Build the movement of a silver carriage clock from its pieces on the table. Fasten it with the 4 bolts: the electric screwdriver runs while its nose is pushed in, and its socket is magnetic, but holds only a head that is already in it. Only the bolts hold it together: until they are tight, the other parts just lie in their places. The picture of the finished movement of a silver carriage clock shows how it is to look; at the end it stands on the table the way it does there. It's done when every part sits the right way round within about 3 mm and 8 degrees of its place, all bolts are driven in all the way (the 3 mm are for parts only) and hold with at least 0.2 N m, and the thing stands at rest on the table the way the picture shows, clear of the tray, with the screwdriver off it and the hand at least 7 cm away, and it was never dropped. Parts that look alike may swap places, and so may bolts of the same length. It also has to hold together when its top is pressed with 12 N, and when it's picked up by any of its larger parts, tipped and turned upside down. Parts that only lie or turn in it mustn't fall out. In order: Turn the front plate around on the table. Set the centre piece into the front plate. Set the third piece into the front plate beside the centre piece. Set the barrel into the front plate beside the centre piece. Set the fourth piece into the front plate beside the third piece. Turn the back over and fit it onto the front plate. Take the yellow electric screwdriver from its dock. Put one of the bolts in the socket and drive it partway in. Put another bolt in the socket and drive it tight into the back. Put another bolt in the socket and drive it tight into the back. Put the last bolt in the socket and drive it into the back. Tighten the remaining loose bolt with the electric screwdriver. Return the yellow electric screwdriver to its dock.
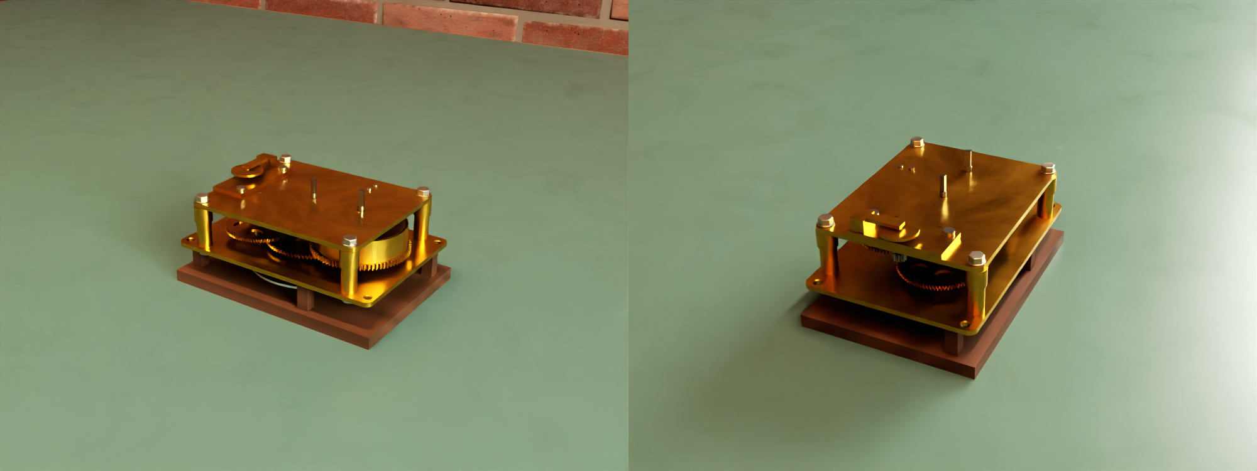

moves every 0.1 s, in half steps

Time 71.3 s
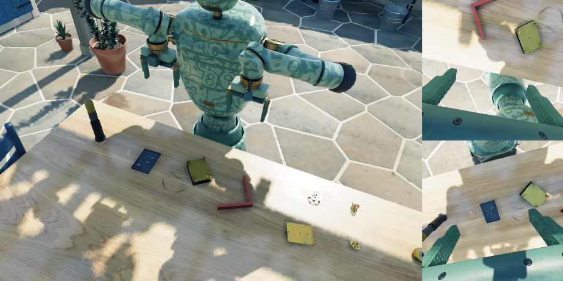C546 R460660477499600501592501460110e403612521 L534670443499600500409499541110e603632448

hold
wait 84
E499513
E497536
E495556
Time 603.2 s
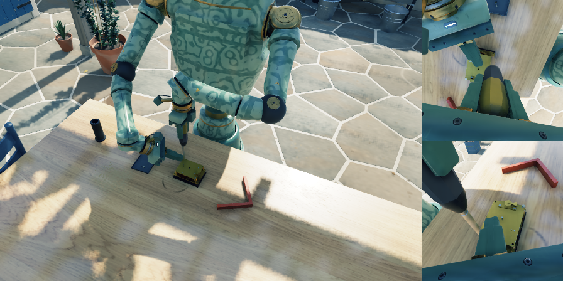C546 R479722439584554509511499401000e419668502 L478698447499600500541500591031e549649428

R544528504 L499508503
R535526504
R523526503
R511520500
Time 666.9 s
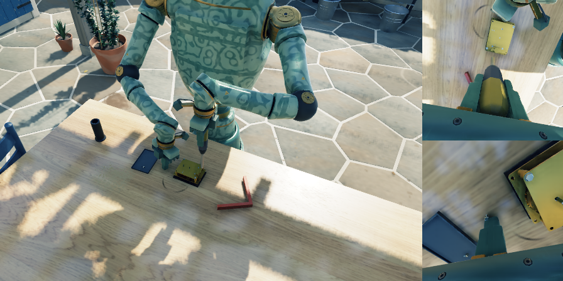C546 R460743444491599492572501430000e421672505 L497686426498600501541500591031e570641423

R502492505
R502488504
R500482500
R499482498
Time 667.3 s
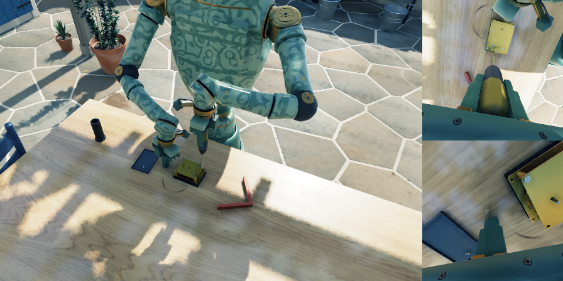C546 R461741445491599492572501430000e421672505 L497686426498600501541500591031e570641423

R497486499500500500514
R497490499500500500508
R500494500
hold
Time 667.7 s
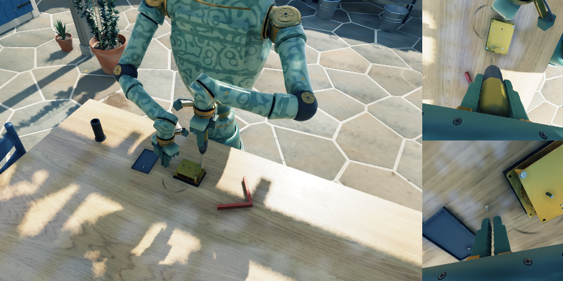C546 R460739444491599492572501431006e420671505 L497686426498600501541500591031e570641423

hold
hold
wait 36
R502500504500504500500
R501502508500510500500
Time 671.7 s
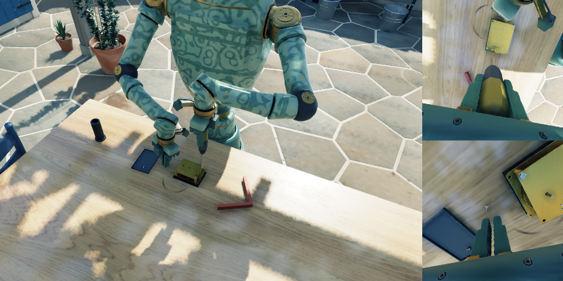C546 R461739445491599492570501429006e420671505 L497686426498600501541500591031e570641423

R503506512500516500500
R503512512500522500500
R503518512500520500500
R499520507
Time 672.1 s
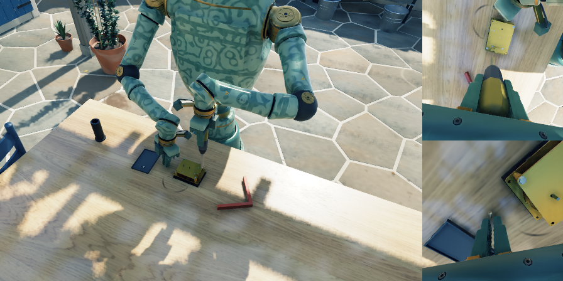C546 R461742447490599494560501420006e421673506 L497686426498600501541500591031e570641423

R499518503
R498512501
R500506500
hold
hold
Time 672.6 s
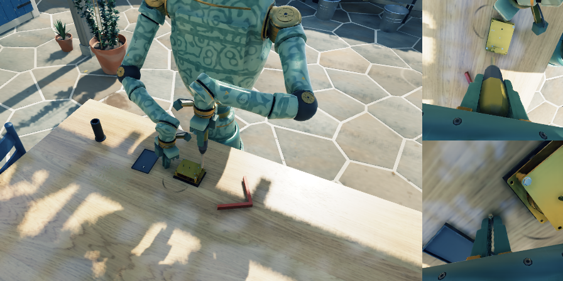C546 R461744447490599494560501420006e422674507 L497686426498600501541500591031e570641423

R500502500500502500494 L500498500
hold
hold
hold
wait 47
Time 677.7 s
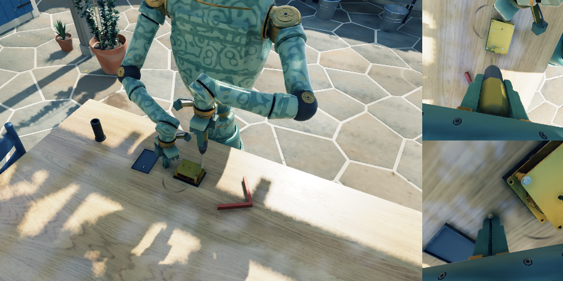C546 R461744447490599494560501420002e422674507 L497686426498600501541500591031e570641423

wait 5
R502498499
R502492499
R502478499
R501458502
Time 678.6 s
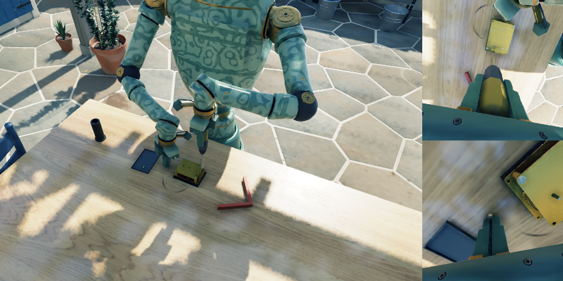C546 R461741446490599494560501420002e422674507 L497686426498600501541500591031e570641423

R499446503498504495500e472484502
R497444503492516482500
R494448507486526469500 L497496503497498499500
R492458510484534459500 L492496506497496499500
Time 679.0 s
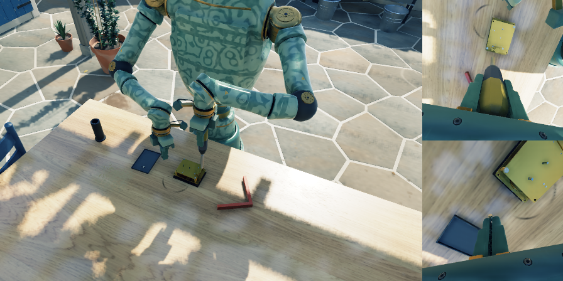C546 R460730447504599487548486413002e414671511 L496686427499600500540501592031e569641423

R492466510485538452500 L482496513500490500500
R492470510488540449500 L469494518500482500500
R492474510489538448500 L456492524500476500500e453494499
R492478510492536444500 L446492531500470500500
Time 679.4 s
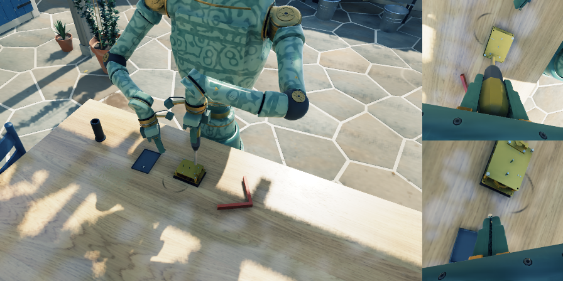C546 R458723449534590473513468406002e405672526 L489685431499600500526500596031e563639423

R492482510494534443500 L443492535500466500500
R492486510498532442500 L441490534500466500500
R492488510502530442500 L441492534501466502500
R492492510504528441500 L441492534499466503500
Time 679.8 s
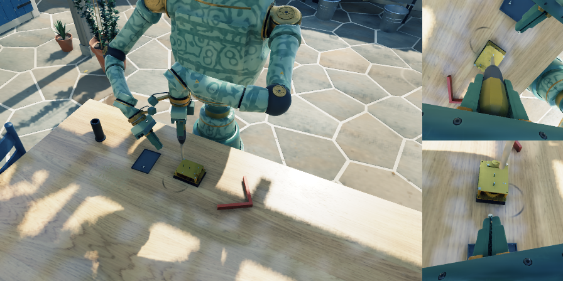C546 R456720451560570462478470407002e401672540 L477684438499600500501500600031e549636423

R490498511506526440500 L442492533499468503500e440490512
R488504512510524440500 L448494530500472500500
R491506509512518444500 L452498526500478500500
R502510504509514452500 L460502523500484500500
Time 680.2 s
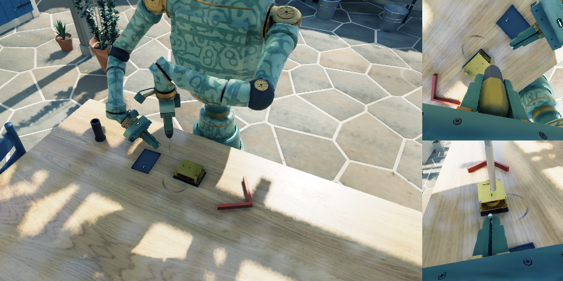C546 R453721453578544456455491411002e404675547 L466684444499600500482500598031e537634426

R514516496506508464500 L469506518501492502500
R526522488504504480500 L475506513
R530522484 L483506510
R525516487 L490504507
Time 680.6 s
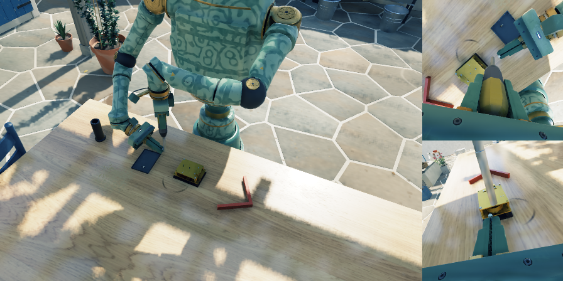C546 R458725450582534454452499412002e411680544 L461686446499600500480500598031e531634429

R515510493 L495502504
hold
hold
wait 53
R502498499
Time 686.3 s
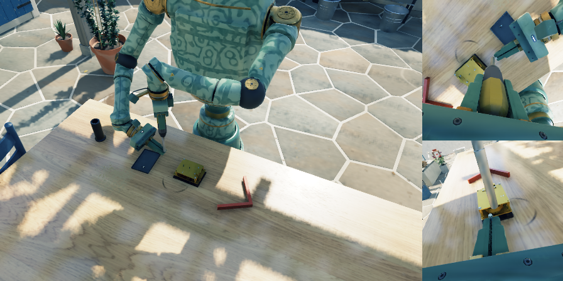C546 R459726449582535454452499413002e412680543 L460686446499600500480500598031e531635429

R502496495
R502494490
R503494488
R502492490 L500496500500502500500
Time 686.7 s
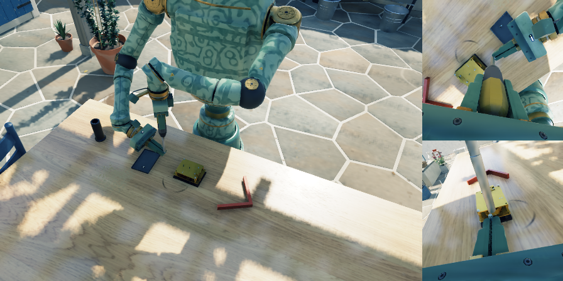C546 R459725448582535454452499412002e412680541 L460686446499600500480500598031e531635429

R501490493 L499498503500508500500
R499490498 L499498503500516500500
R500492500 L501498502500522500500
L502498499500528500500e500514504
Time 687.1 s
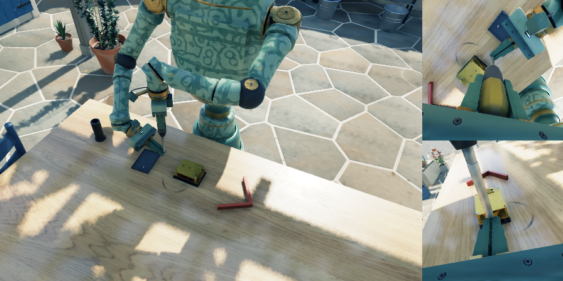C546 R459724447582535454452499413002e411680541 L460686446499600500490500600031e531635430

L503500501497534499500
R501496502499500498500 L501502502498538501500
L501500502500538500500
L500500500500536500500
